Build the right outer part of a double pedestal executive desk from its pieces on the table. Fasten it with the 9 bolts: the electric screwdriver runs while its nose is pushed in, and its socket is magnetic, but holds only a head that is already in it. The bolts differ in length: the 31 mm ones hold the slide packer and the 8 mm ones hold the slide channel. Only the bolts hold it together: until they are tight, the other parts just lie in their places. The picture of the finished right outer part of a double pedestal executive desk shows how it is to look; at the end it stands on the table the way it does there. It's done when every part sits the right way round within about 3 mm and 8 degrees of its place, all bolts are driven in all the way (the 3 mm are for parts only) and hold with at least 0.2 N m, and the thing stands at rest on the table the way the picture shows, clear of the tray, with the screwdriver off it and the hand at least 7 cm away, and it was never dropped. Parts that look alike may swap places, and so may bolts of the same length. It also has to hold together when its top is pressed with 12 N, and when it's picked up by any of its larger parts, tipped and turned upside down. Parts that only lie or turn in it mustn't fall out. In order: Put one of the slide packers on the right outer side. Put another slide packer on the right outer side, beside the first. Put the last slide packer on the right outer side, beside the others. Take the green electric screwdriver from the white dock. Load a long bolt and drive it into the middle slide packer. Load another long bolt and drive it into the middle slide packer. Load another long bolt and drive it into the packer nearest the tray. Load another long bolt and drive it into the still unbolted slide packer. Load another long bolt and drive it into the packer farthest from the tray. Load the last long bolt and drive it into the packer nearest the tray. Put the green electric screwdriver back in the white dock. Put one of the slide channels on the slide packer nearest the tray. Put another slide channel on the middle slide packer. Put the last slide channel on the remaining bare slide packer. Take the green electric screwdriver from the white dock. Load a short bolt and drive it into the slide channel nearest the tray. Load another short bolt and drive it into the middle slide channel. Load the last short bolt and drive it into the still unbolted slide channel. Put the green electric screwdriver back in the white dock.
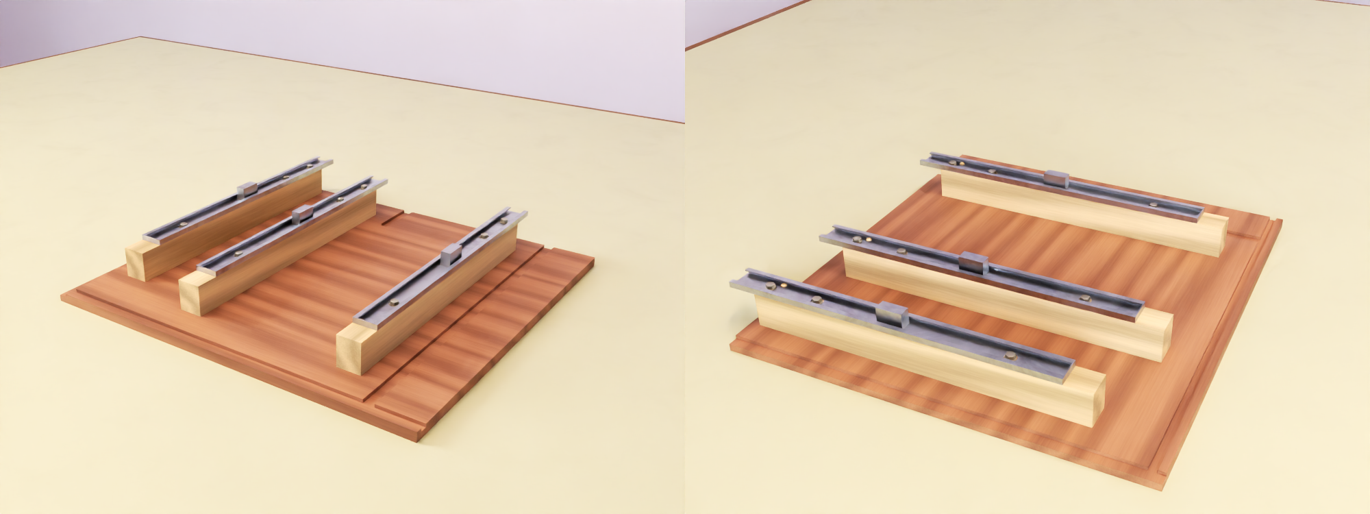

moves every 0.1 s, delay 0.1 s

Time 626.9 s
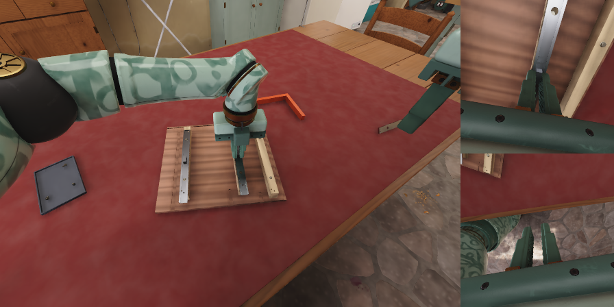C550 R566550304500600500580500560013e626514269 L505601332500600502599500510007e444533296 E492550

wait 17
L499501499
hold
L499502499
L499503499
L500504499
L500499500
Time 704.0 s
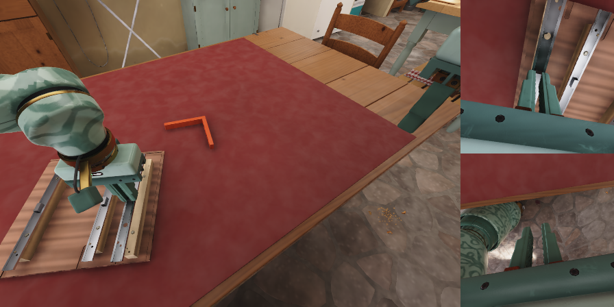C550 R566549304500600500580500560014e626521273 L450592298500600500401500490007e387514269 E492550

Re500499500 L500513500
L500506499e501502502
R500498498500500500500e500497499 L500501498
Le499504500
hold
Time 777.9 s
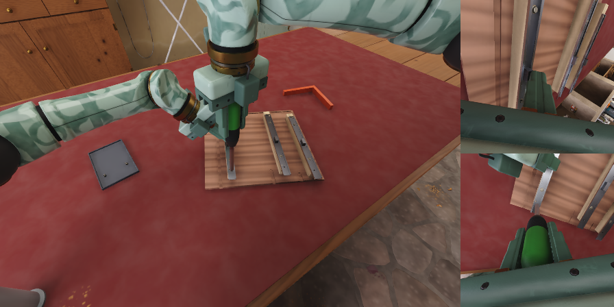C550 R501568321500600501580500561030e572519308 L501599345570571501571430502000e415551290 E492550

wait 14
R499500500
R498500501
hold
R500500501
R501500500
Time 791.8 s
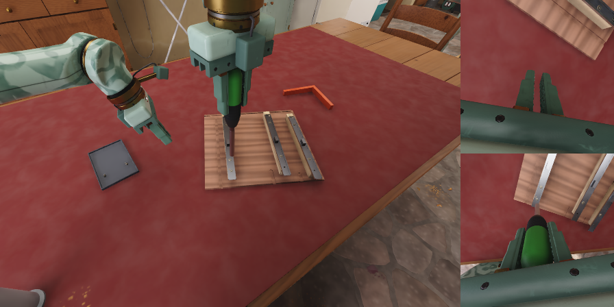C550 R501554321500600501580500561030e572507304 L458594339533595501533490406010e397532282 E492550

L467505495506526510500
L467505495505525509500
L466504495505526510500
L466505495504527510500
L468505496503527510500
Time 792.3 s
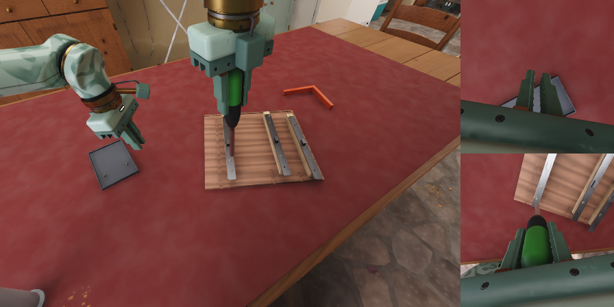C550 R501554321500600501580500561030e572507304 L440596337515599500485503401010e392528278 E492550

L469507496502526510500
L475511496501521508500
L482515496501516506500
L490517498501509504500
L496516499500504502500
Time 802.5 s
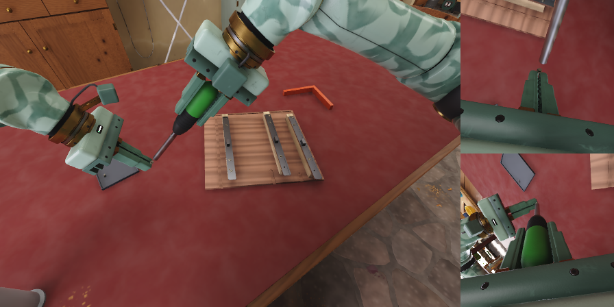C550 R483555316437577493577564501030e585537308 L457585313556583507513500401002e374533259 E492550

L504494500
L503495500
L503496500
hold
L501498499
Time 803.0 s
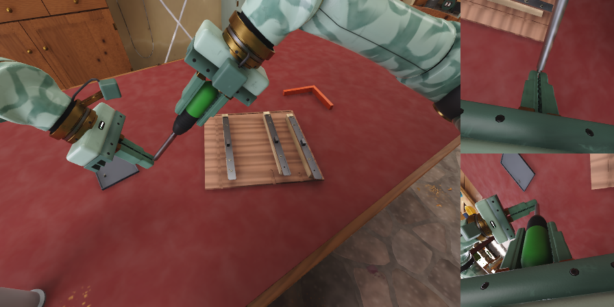C550 R483555316437577493577564501030e585537308 L459583313556583507513500401002e375532260 E492550

hold
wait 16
R500500499501499500500
R499500499503497501500
R499501499506493501500
R500500499510488501500
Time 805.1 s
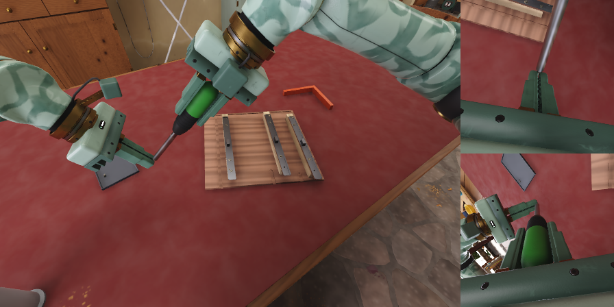C550 R483555316436577493577564503030e585537308 L459583313556583507513500401002e375532260 E492550

R500500499513484502500
R500500499515482502500
R499500499515482502500
R499500499515482502500
R500499499515482502500
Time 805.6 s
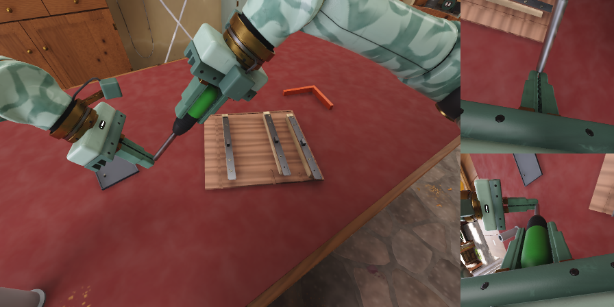C550 R483555316436576492568561539030e585537307 L459583313556583507513500401002e375532260 E492550

R500499499515483502500
R500499499514483502500
R500499499514482502500
R500499499515482502500
R500499499514483502500
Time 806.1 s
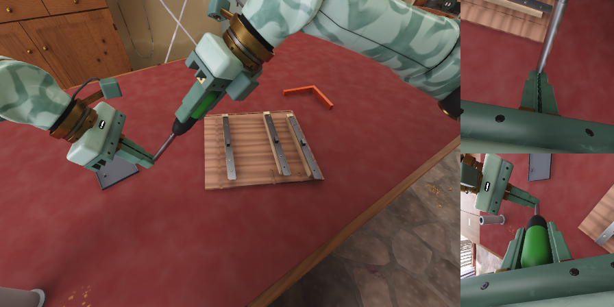C550 R483555316436576492547548574030e585536307 L459583313556583507513500401002e375532260 E492550

R500499499512485502500
R500499500509489501500
R500499499506493501500
hold
R500499499501499500500
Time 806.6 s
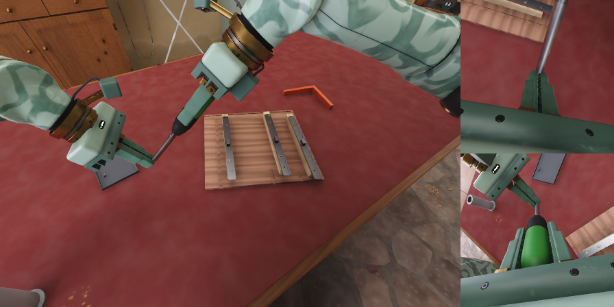C550 R482555316436576492526532591030e585535307 L459583313556583507513500401002e375532260 E492550

hold
hold
hold
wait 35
L501500500500499499514
hold
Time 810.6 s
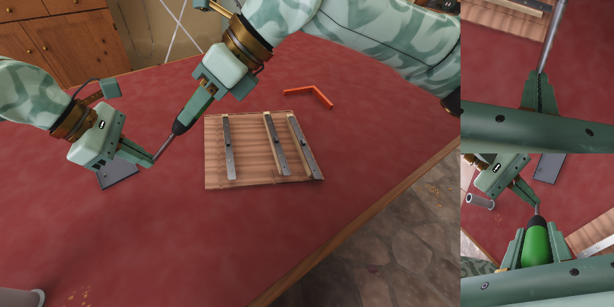C550 R482555316436576492526531591030e585535307 L459583313556583507513500401002e375532260 E492550

L500499499500500500500
hold
hold
R501498499 L498496499
R502496500 L495492498
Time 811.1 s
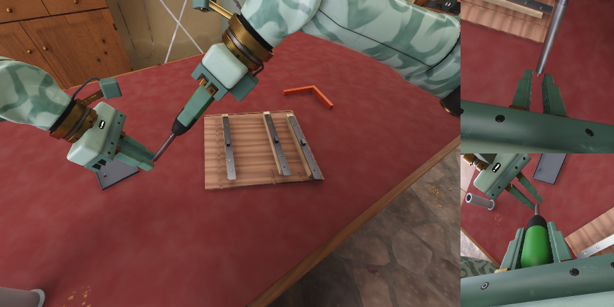C550 R482555316436576492526531591030e585535307 L459583313556582507514500401016e375533260 E492550

R504493500 L492486498500499500500
R507492501500501499500 L493483499498497499484
R511492502499502497500 L500485505494493498500
R515493504498504493500 L510492512491488497500
R520497507496508487500 L522499518487483496500
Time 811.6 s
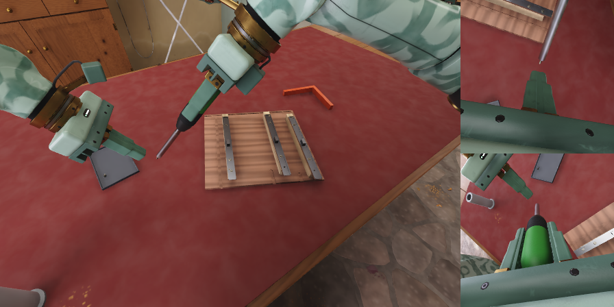C550 R485553317438578492528531591030e587533307 L457576314557582507519496402000e374531258 E492550

R523500509495512482500 L532505522484479496500
R525503509496515479500 L539508526481476495500
R526504510497516477500 L541510526480475494500
R526504510497517477500 L541510526481475494500
R525503509498516478500 L539510525482477495500e532505528
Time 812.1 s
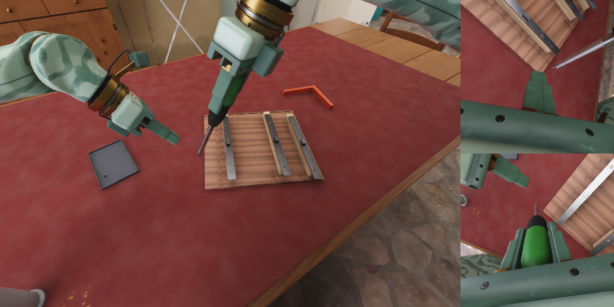C550 R498554321465594497556524579030e585520305 L474579326561579505552464422000e387532274 E492550

R523502508500515480500 L538510525481477495500
R519502506501513483500 L538511525481477495500
R513501504501509488500 L538510526481478495500
R508500502501505493500 L538509526481478496500
L534508523482480496500
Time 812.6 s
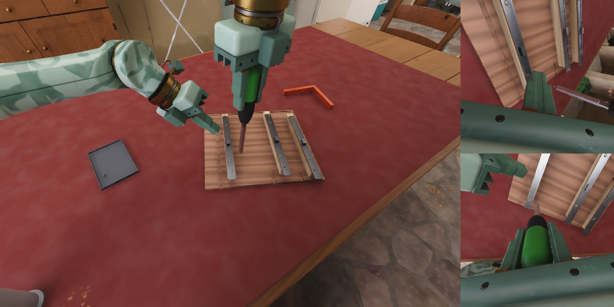C550 R508555325497600500578503562030e579509304 L495584339566575503572438468000e406537288 E492550

L529507519485483496500
R500498499500500500500 L520505512490488498500
L511502506495493499500
L504501502498497499500
L502500500
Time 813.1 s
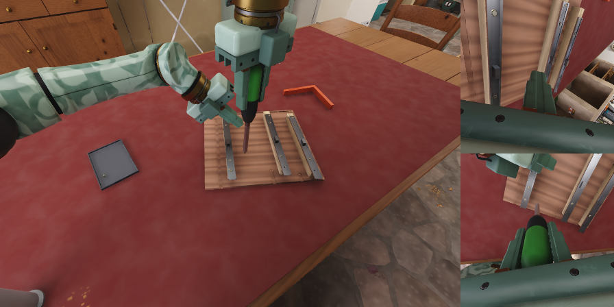C550 R509555325499600500579501561030e578508303 L507588348569573503573431502000e421540293 E492550

hold
R500499499
hold
hold
hold
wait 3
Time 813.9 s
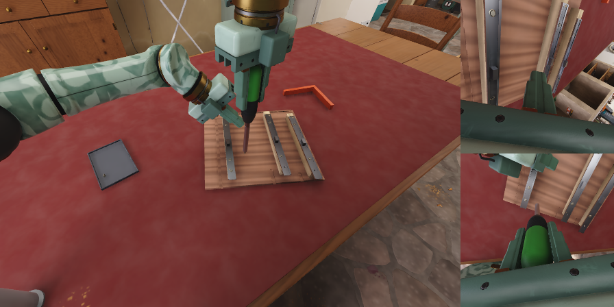C550 R509555325499600500579501561030e578509304 L508588348569572503572431504000e422541293 E492550

hold
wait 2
B499493499
B497480497
B495467496
B493459495
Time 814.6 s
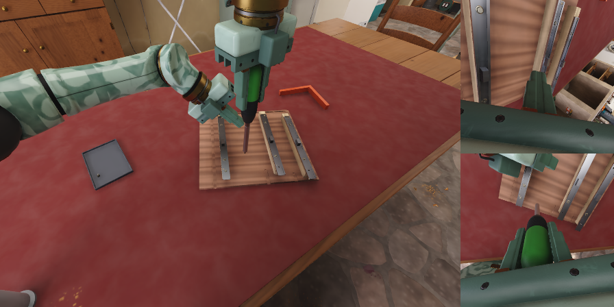C550 R509555325500600500579500561030e577508304 L508588348570572503572430504000e420541293 E492550

B493457495
B494462496
B496474497
R498499499500500499500 B498487498
hold
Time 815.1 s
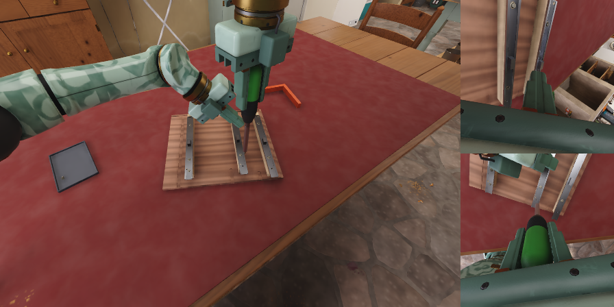C550 R509555325499600500579501561030e577509304 L508588348569572503572431504000e420541293 E492550

R497498499
hold
L501499499
hold
hold
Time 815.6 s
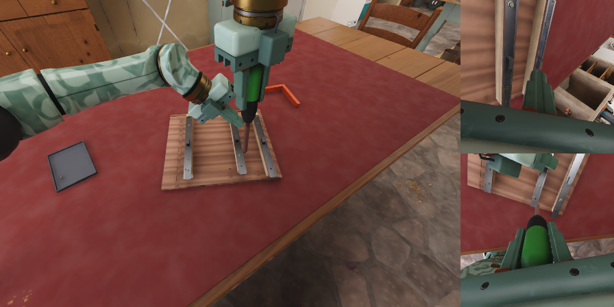C550 R509555325500600500579500561030e578508304 L508588348569572503572431504000e421541293 E492550

hold
hold
hold
hold
hold
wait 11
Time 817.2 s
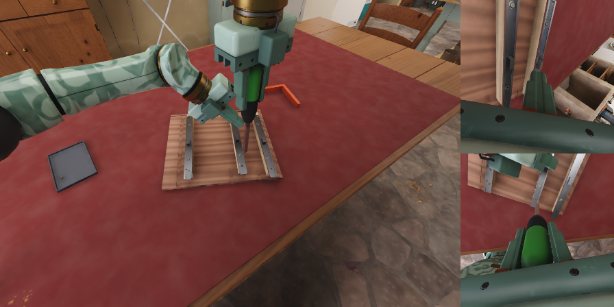C550 R509555325500600500579500561030e578508304 L508588348569572503572431504000e421541293 E492550

hold
hold
hold
hold
hold
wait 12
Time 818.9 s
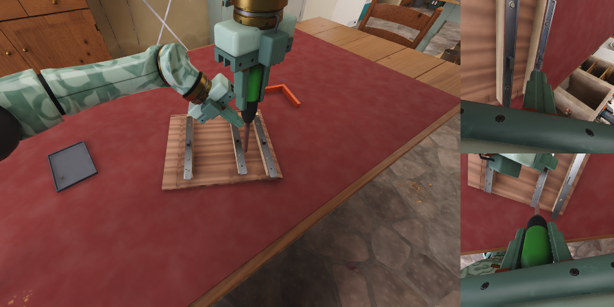C550 R509555325500600500579500561030e578508304 L508588348569572503572431504000e421541293 E492550

hold
hold
hold
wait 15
R500500499 L500501499
R500502499 L500505499
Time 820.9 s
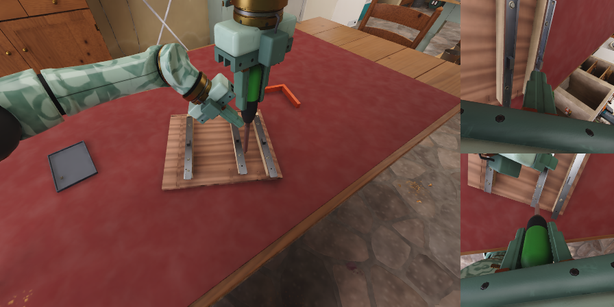C550 R509555325500600500579500561030e578508304 L508588348569572503572431504000e421541293 E492550

R499506499 L499511499
R498511499 L499517498
R498515499 L499519498
R498517499 L499516499
R498515498 L500511499
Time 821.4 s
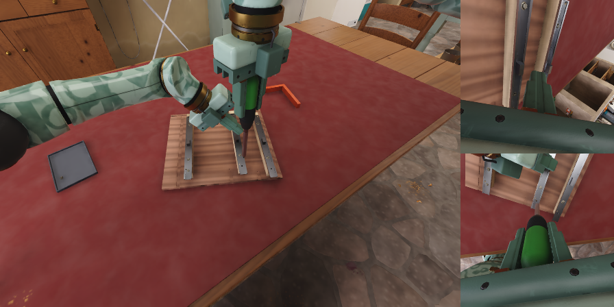C550 R509560325500600500579500561030e578511305 L508595348569572503572431504000e422545293 E492550

R499510498 L500507499
R500504499
hold
R500499500
hold
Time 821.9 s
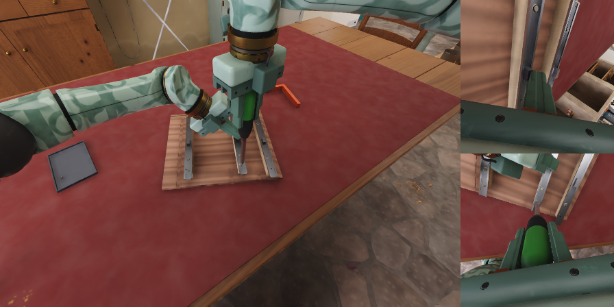C550 R508565325500600500579500561030e578514306 L508598348569572503572431504000e422547293 E492550

hold
hold
hold
hold
hold
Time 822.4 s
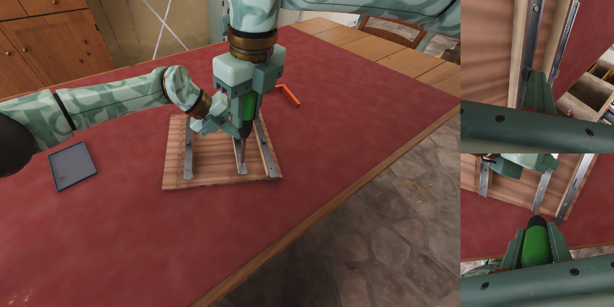C550 R508565325500600500579500561030e578514306 L508598348569572503572431504000e422547293 E492550

L500500499
hold
hold
hold
L500501499
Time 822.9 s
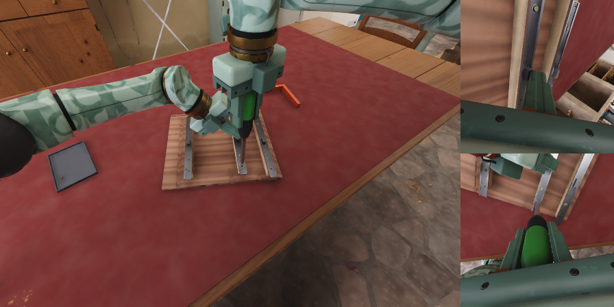C550 R508565325500600500579500561030e578514306 L508598348569572503572431504000e422547293 E492550

L500502499
hold
hold
L500503499
hold
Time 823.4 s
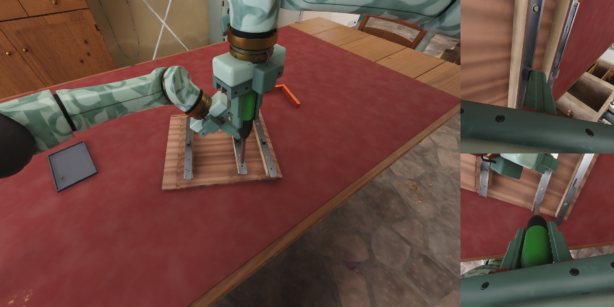C550 R508565325500600500579500561030e578514306 L508599348570572503572430504000e422547293 E492550

hold
hold
hold
hold
hold
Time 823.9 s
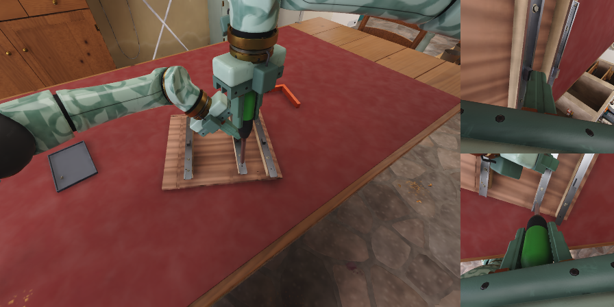C550 R508565325500600500579500561030e578514306 L508599348570572503572430504000e422547293 E492550

hold
hold
hold
hold
hold
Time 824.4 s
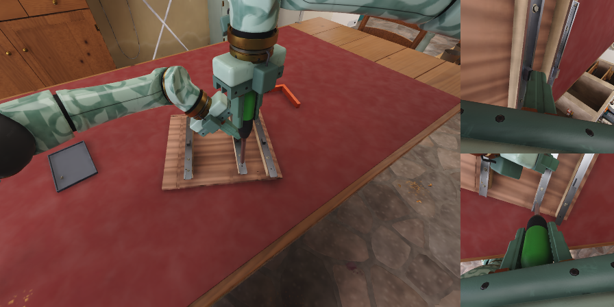C550 R508565325500600500579500561030e578514306 L508599348570572503572430504000e422547293 E492550

hold
hold
hold
hold
hold
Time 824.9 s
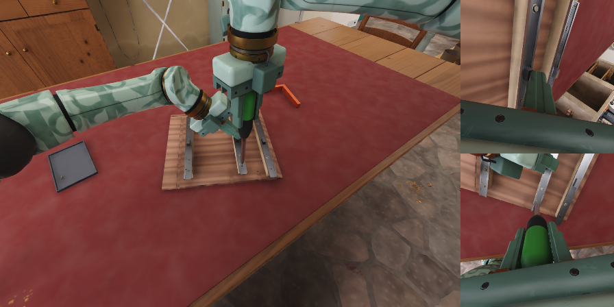C550 R508565325500600500579500561030e578514306 L508599348570572503572430504000e422547293 E492550

hold
R500499499
R500500499
R500502500
R500503500
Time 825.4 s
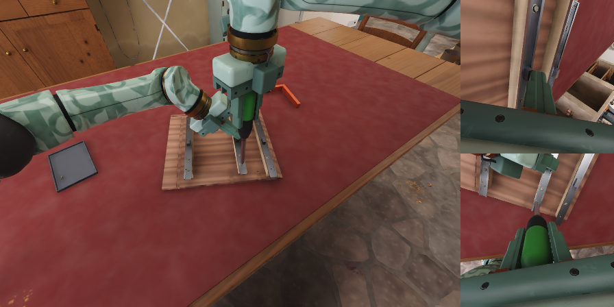C550 R508566325500600500579500561030e578515306 L508599348570572503572430504000e422547293 E492550

R500504499
R500505499
R501504499
R501503499
R500499500
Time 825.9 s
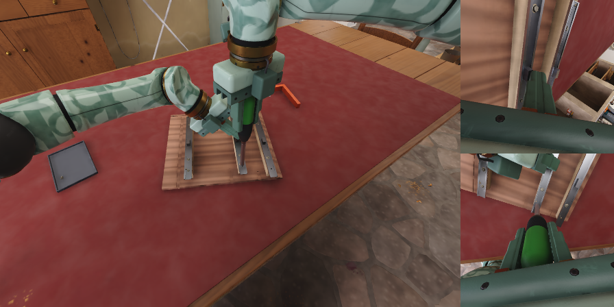C550 R508568325499600500579500561030e578516306 L508599348570572503572430504000e422547293 E492550

hold
hold
R500499499
hold
hold
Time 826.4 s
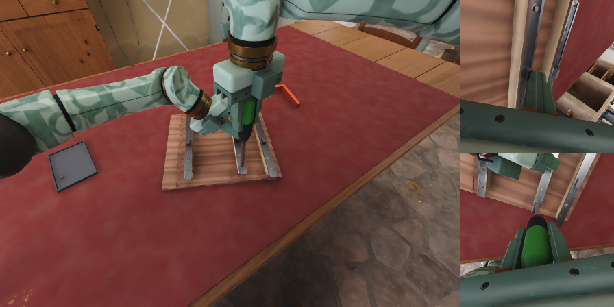C550 R508568325500600500579500561030e578516306 L508598348570572503572430504000e422547293 E492550

L500504499
hold
L500503499
hold
hold
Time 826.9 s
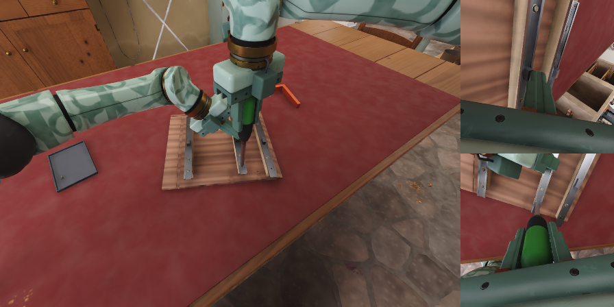C550 R508568325500600500579500561030e578516306 L508599348570572503571430504000e422547293 E492550

hold
hold
hold
hold
hold
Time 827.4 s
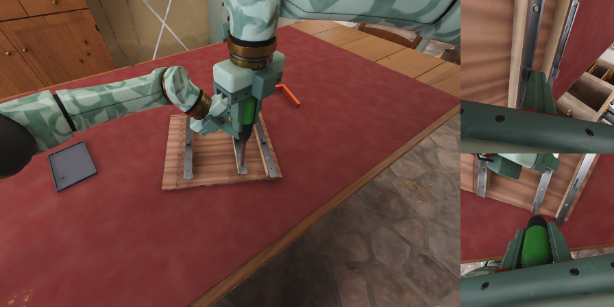C550 R508568325500600500579500561030e578516306 L508599348570572503572430504000e422547293 E492550

hold
hold
R501500500
R500500501
hold
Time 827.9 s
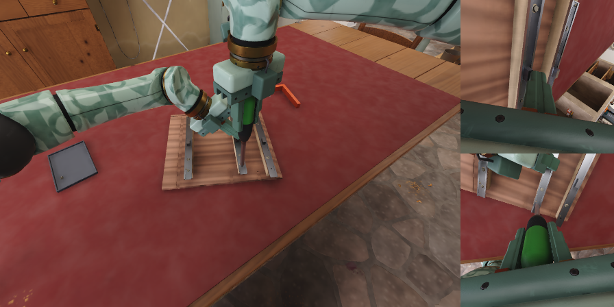C550 R508568325499600500579500561030e578516306 L508599348570572503572430504000e422547293 E492550

R500499500
hold
R501499499501500500500
R501500499
R500502499
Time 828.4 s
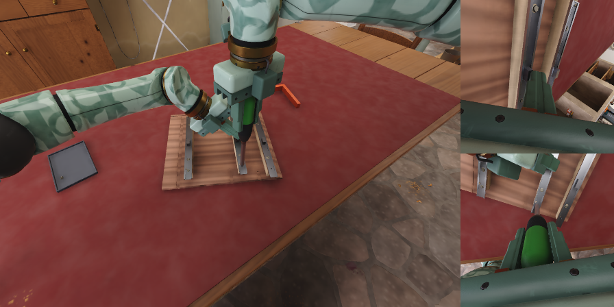C550 R508568325499600500579500561030e578516306 L508599348570572503572430504000e422547293 E492550

R500503499
R500502499
hold
R501502500 L500504499
hold
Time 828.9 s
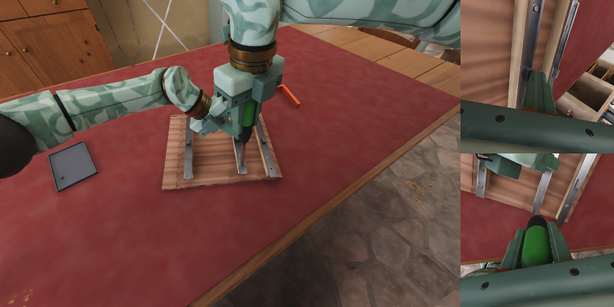C550 R508569325499600501579500561030e579517307 L508599348570572503572430504000e422547293 E492550

hold
hold
hold
hold
hold
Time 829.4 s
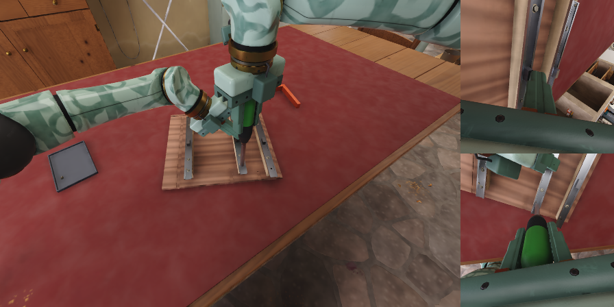C550 R508569325499600501579500561030e579517307 L508599348570572503571430504000e422547293 E492550

hold
L500503499
hold
L500504499
hold
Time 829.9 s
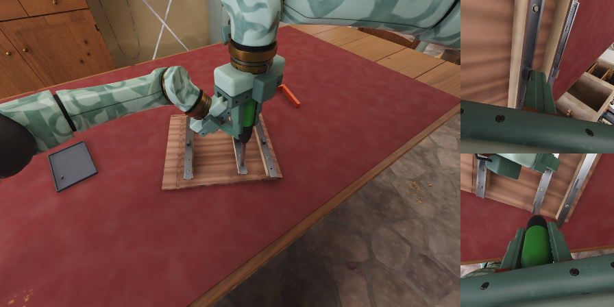C550 R508569325499600501579500561030e579517306 L508599348570572503572430504000e422547293 E492550

L500503499
R500503500
R500504500 L500504499
hold
R501503500
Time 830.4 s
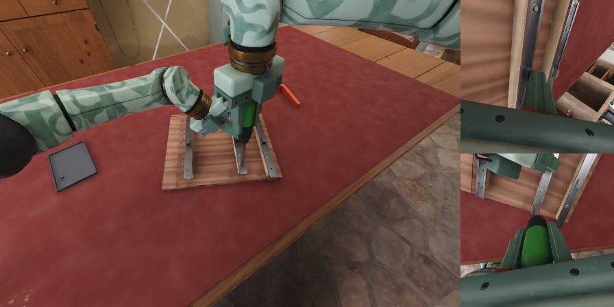C550 R508569325499600501579500561030e579517307 L508599348570572503572430504000e422547293 E492550

R501504500
hold
hold
R500504500
hold
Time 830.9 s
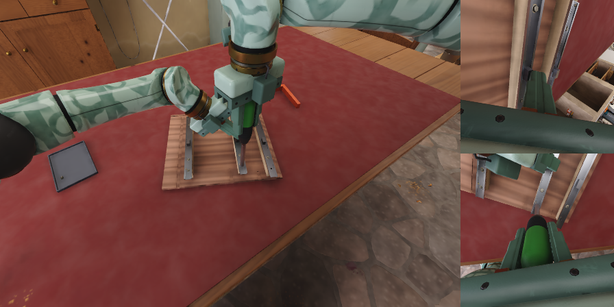C550 R508570325499600501579500561030e579517307 L508599348570572503571430503000e422547293 E492550

hold
R501504500
hold
hold
R500504500
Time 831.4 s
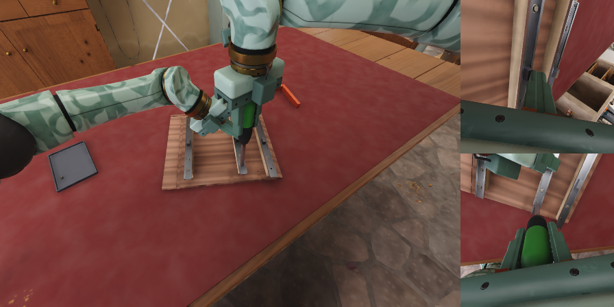C550 R508570325499600501579500561030e579517307 L508599348570572503571430504000e422547293 E492550

hold
R501505500
hold
hold
hold
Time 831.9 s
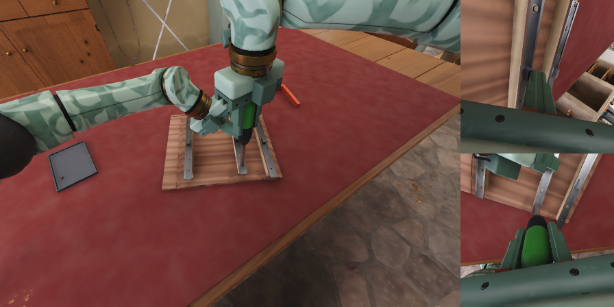C550 R508570325499600501579500561030e579518307 L508599348570572504571430504000e422547293 E492550

hold
hold
R500505500
hold
hold
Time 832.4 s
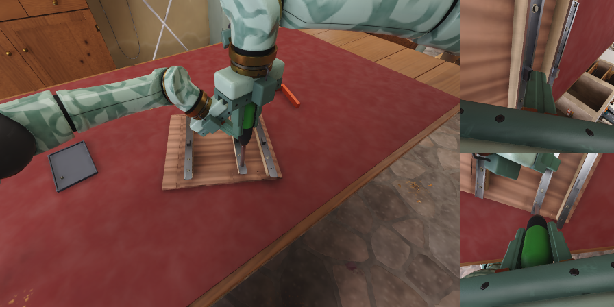C550 R508570325499600501579500561030e579518307 L508599348570572504571430504000e422547293 E492550

hold
hold
hold
hold
R501505501
